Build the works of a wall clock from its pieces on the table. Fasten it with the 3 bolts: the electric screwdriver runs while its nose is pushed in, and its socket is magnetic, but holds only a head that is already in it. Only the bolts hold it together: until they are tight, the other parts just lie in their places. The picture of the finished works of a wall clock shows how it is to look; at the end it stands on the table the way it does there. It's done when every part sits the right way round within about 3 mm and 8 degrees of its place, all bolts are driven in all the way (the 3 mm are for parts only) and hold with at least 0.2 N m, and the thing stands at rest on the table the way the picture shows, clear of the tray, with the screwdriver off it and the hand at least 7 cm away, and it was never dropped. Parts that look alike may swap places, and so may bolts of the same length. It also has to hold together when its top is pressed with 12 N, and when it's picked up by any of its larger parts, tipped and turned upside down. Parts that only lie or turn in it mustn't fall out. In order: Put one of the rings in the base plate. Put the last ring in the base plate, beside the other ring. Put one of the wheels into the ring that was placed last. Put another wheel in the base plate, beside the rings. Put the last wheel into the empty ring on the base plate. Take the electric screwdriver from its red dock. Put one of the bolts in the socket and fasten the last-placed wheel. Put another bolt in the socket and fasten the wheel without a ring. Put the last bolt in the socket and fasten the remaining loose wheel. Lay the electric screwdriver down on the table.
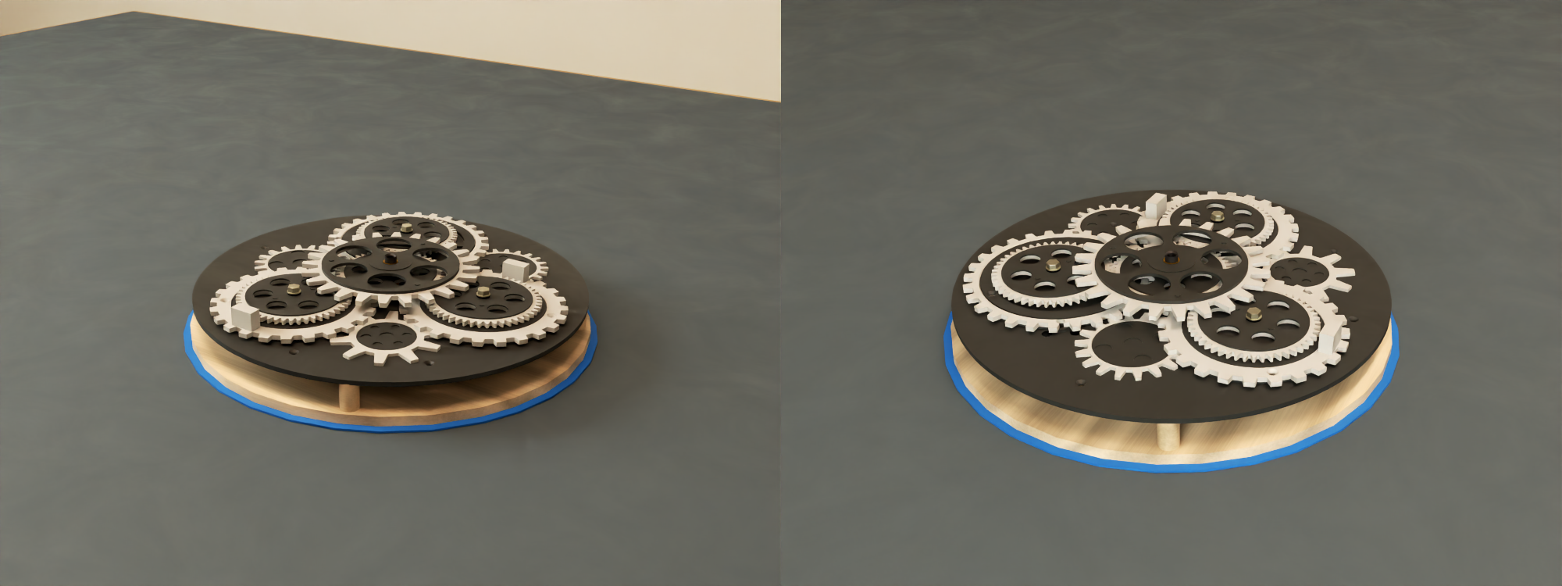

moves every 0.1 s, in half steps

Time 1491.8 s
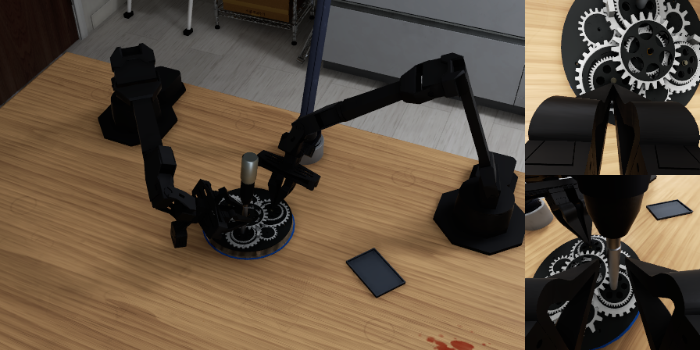C543 R494786523584551518526491404030 L511802542474594478410485541000

R500452490489578493500
R497456493491580495500
R494458492491580495500
R492460493491580495500
R492460496491580495500
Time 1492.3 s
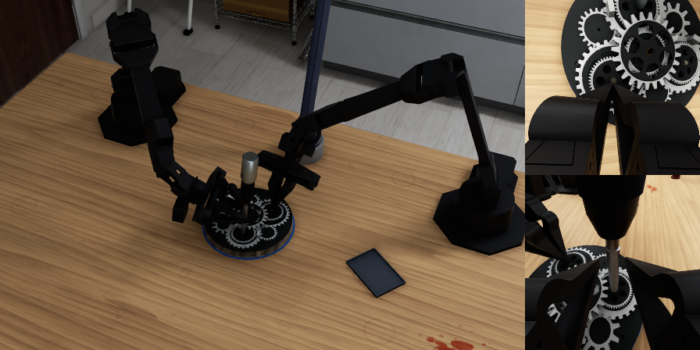C543 R493786522582550472473490404030 L511802542474594478410485541000

R490462497492576496500
R488464502492572496500
R487468503495562497500
R488470504498548497500
R491470505499534496470
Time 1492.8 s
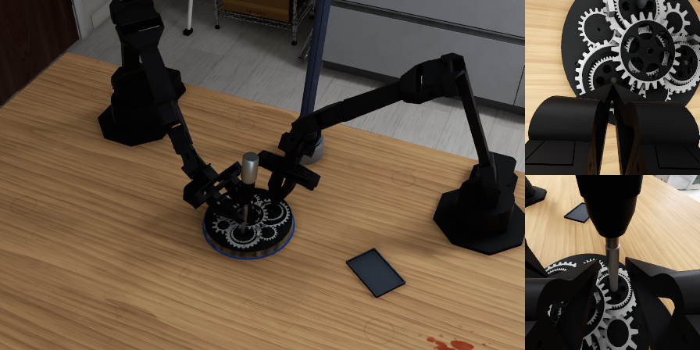C543 R491787522562550440436488424030 L511802542474594478410485541000

hold
R500464503
R501460502493506495500
R503460500
hold
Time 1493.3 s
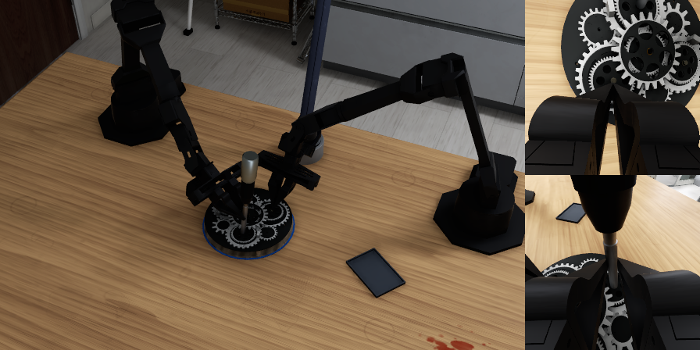C543 R490788522558551437431489428011 L511802542474594478410485541000

R505458496
R508458494493498495500
R510462490492492493500
R510472487493482495500
R513476487492468496500
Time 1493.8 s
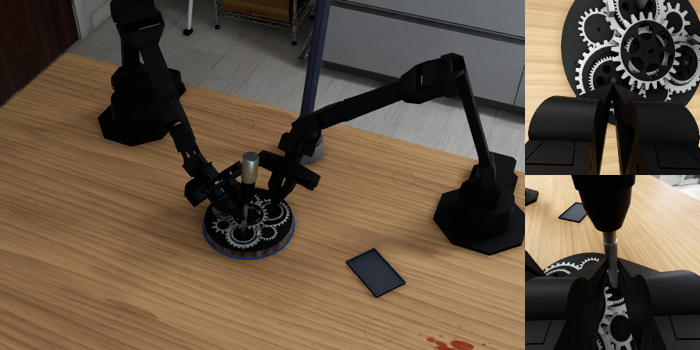C543 R490788522561551439434490425011 L511802542474594478410485541000

R516476488491454495500
R515476493489444496500
R515476496490434497500
R514476499490430497500
R513476500490428497500
